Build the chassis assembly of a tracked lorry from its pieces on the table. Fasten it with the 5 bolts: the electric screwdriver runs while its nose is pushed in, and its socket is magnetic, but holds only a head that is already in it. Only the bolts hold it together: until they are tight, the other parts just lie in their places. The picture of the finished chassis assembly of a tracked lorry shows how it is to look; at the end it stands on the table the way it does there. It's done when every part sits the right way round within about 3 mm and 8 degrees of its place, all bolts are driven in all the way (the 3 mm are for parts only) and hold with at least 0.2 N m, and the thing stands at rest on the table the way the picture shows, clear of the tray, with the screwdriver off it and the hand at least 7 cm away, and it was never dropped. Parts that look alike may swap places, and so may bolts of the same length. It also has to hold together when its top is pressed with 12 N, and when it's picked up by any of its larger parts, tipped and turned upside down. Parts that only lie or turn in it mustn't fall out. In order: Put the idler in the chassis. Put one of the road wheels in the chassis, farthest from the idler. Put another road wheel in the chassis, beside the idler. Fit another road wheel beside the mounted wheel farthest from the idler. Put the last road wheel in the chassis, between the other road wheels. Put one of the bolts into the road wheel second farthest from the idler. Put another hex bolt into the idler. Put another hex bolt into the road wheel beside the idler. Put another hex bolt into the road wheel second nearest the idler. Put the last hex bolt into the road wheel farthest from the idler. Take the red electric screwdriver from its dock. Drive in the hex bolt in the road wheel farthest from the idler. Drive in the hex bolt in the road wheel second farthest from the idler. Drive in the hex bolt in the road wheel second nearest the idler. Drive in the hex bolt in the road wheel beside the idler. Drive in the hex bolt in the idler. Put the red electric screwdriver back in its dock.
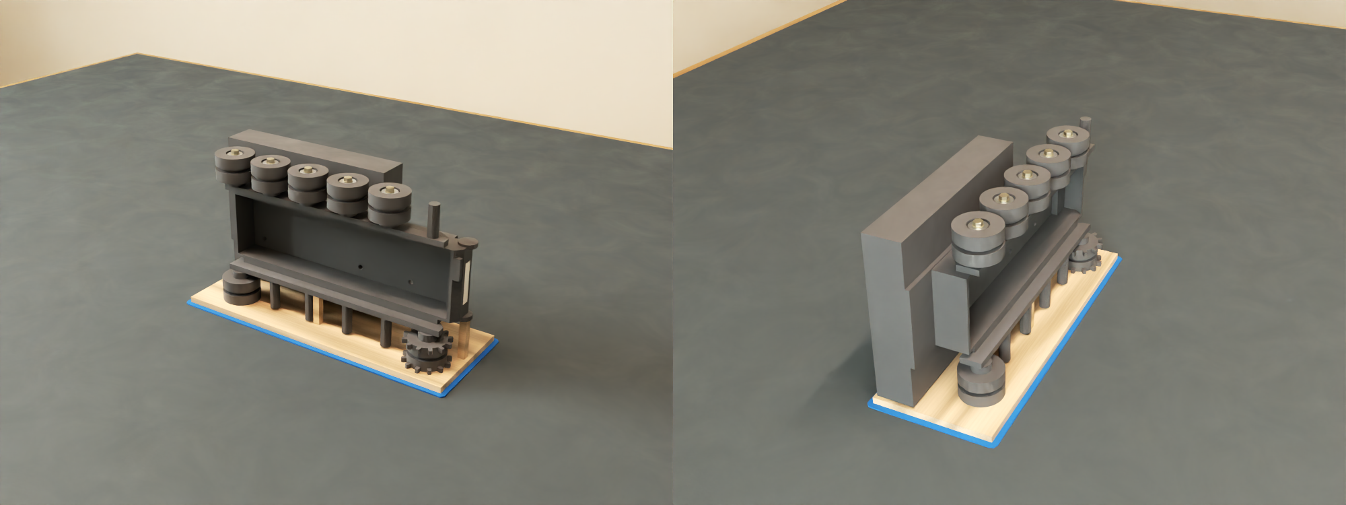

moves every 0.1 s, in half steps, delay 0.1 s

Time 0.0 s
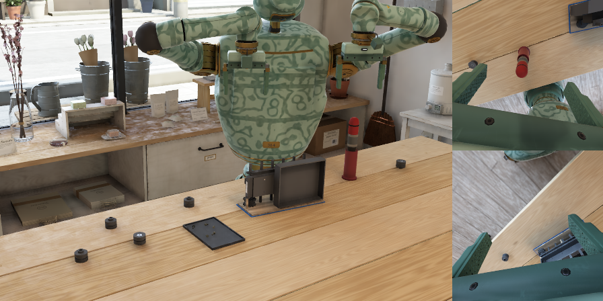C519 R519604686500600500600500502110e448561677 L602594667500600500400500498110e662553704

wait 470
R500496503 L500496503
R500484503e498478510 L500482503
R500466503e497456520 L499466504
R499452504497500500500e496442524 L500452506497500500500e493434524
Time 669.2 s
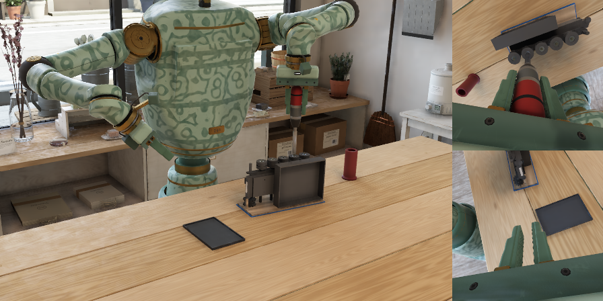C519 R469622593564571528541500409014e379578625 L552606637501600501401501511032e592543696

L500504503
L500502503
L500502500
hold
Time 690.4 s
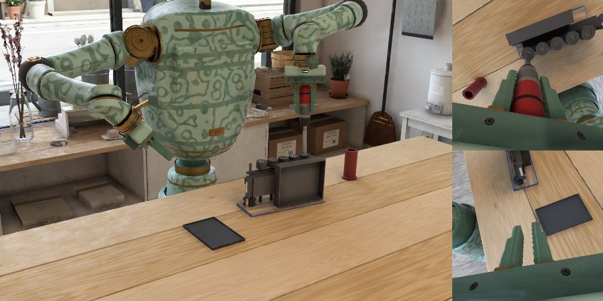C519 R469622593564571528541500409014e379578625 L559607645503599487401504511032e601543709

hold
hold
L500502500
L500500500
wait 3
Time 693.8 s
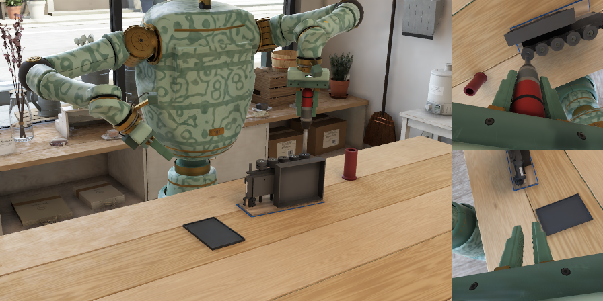C519 R469622593564571528541500409014e379578625 L560608640501600501401501512032e597544702

hold
hold
hold
hold
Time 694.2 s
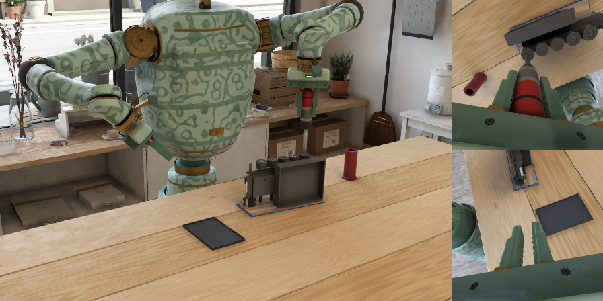C519 R469622593564571528541500409014e379578625 L560608640500600501401500512032e597544702

hold
L501510501
hold
hold
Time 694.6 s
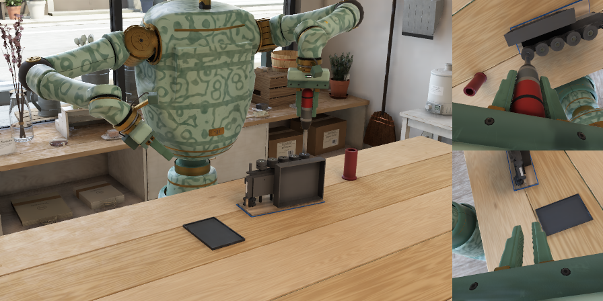C519 R469622593564571528541500409014e379578625 L560608640500600501401500512032e597544702

hold
hold
L501510501
hold
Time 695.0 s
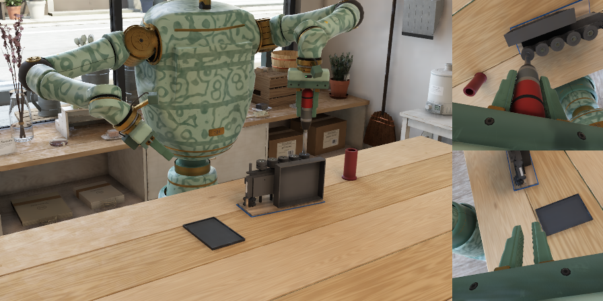C519 R469622593564571528541500409014e379578625 L560608640500600501401500512032e597544702

hold
hold
L501510501
hold
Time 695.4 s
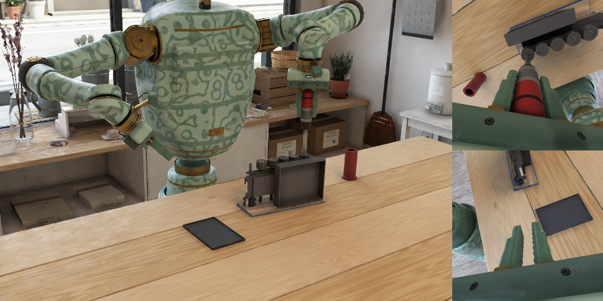C519 R469622593564571528541500409014e379578625 L560609640500600501401500512032e597544702

hold
L501510501
hold
hold
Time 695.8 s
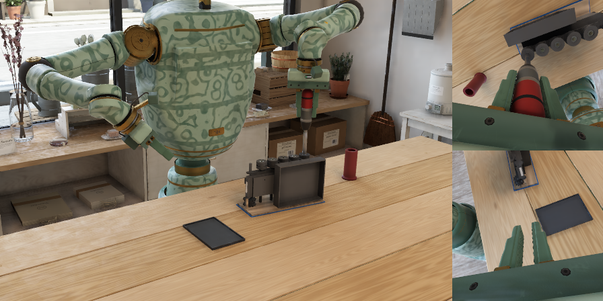C519 R469622593564571528541500409014e379578625 L560609640500600501401500512032e597544702

hold
L501510501
hold
hold
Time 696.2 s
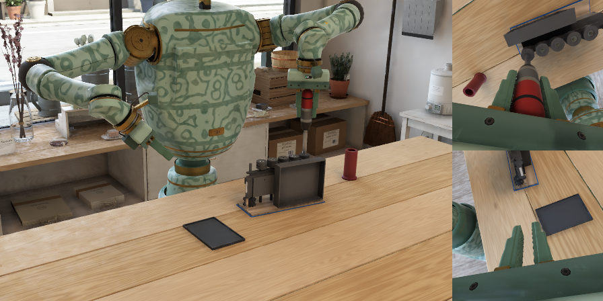C519 R469622593564571528541500409014e379578625 L560609640500600501401500511032e597544702

hold
hold
hold
hold
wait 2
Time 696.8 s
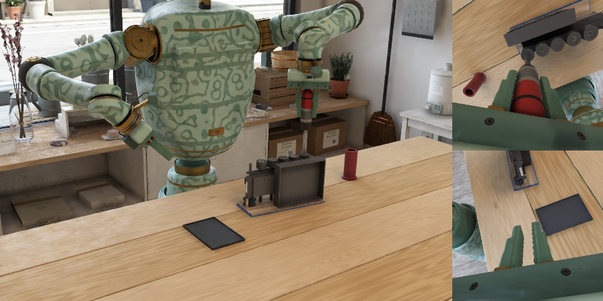C519 R469622593564571528541500409014e379578625 L560609640500600501401500512032e597544702

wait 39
L501508501
L501506501
L500500503
L500496503
L501492501
L503488503
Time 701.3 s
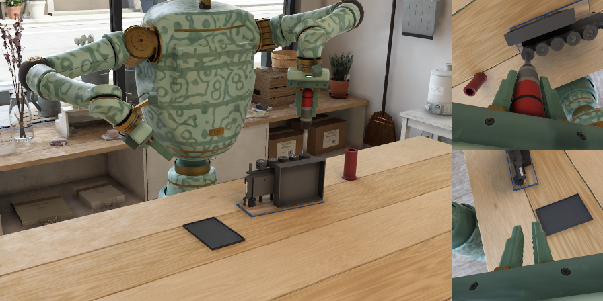C519 R469622593564571528541500409014e379578625 L560608641501600501401500512032e597544702

L508480509
L517474517
L532480533
L550484546
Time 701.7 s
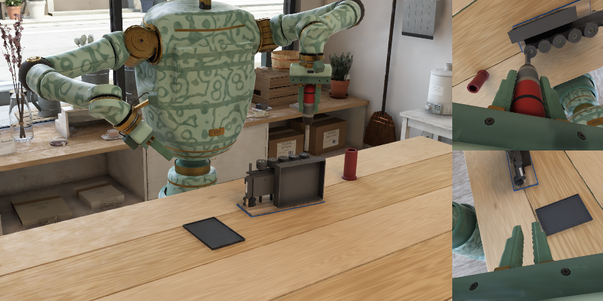C519 R469622593564571528541500409014e379578625 L563604643501600501401501512032e599542707

L566490559
L574496567
L578502572
L581508574
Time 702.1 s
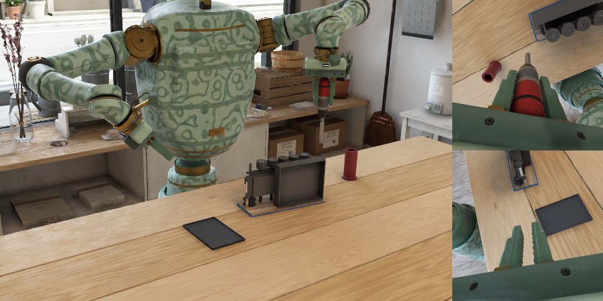C519 R469622593564571528541500409014e379578625 L575603654501600501401501512032e606543719

L581514574
L578520574
L569528564
L557538553
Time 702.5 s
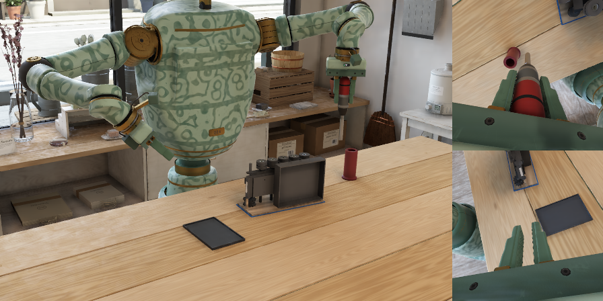C519 R469622593564571528541500409014e379578625 L593606670500600501401500512032e612549739

L539552537
L524564524
L510574513
L501580504e503526497
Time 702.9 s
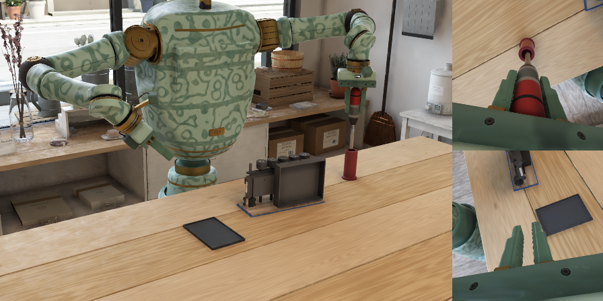C519 R469622593564571528541500409014e379578625 L603620679501600502401500512032e614559749

L499574501
L497562500
L497546500
L500532500
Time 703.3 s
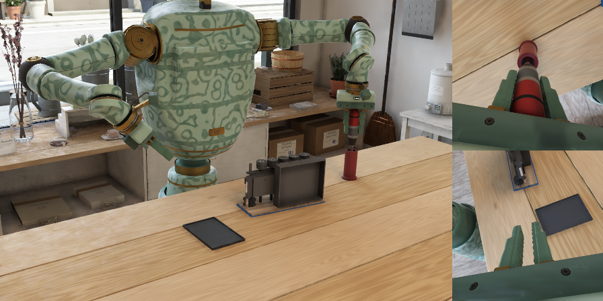C519 R469622593564571528541500409014e379578625 L603634679501600502401501512032e614562748

L500518500
L500508500
hold
L499500501
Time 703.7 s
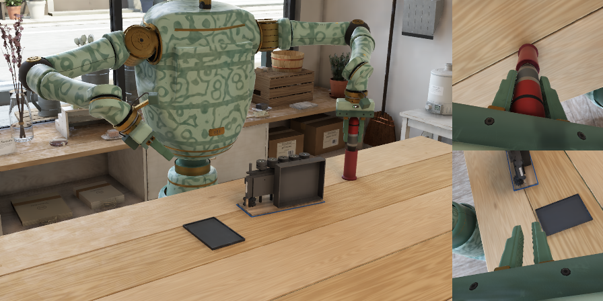C519 R469622593564571528541500409014e379578625 L603639679501600501401501512032e614565747

hold
hold
L499500501500500500525
hold
hold
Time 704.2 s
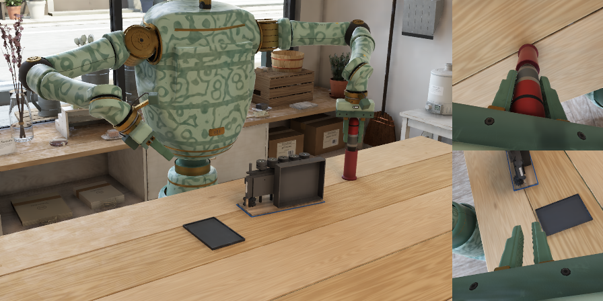C519 R469622593564571528541500409014e379578625 L603639678501600501401501512032e614565747

hold
hold
L500492500
L500484500
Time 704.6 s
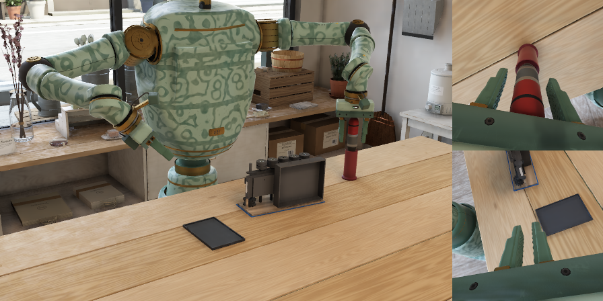C519 R469622593564571528541500409014e379578625 L602639679501600501401501512057e614565747

L500468500
L501450501
L500432503
L499420501
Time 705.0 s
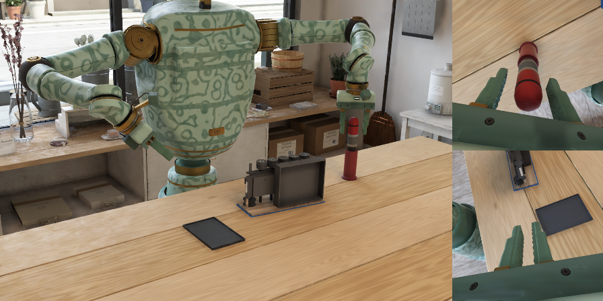C519 R469622593564571528541500409014e379578625 L603631679501600501401501512057e614562748

L499420501
L499432501
L500452500
L500468500
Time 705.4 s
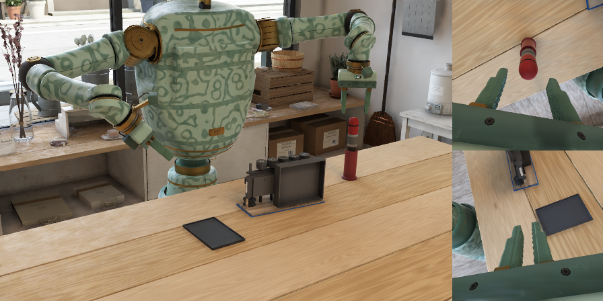C519 R469622593564571528541500409014e379578625 L602615679501600501401501512057e613556750

L499482501
hold
hold
hold
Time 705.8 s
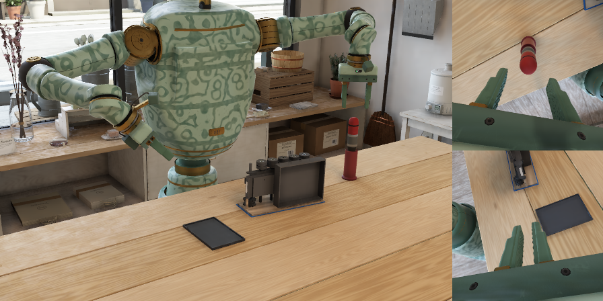C519 R469622593564571528541500409014e379578625 L603612679501600501401501512057e613554750

hold
hold
hold
hold
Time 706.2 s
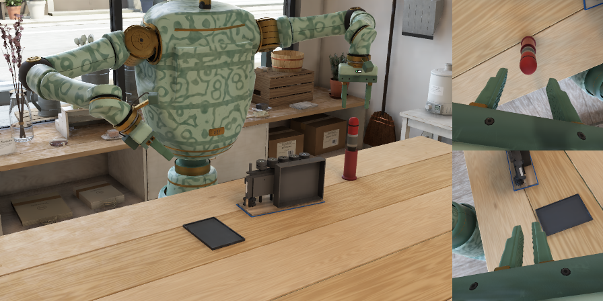C519 R469622593564571528541500409014e379578625 L603612679501600501401501512057e613554750

hold
hold
hold
hold
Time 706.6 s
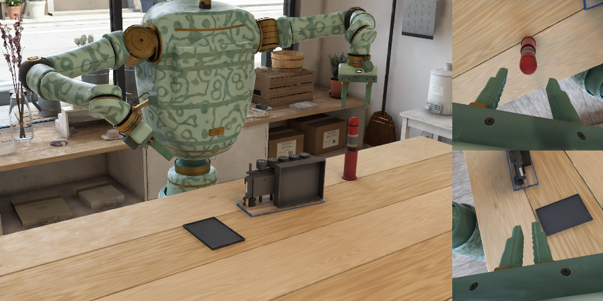C519 R469622593564571528541500409014e379578625 L603612679501600501401501512057e613554750

done
